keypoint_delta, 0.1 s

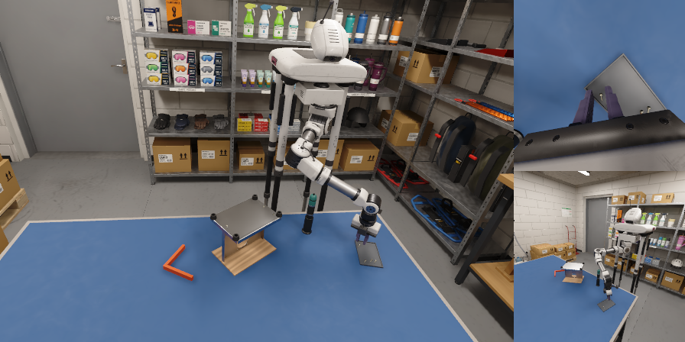R 534 909 1000, 8 99 11, 81 0 -59, 22. Base. Camera 1700, 3 50 87, 100 -7 0

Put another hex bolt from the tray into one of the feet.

R500500500509500493491500506 B500500500
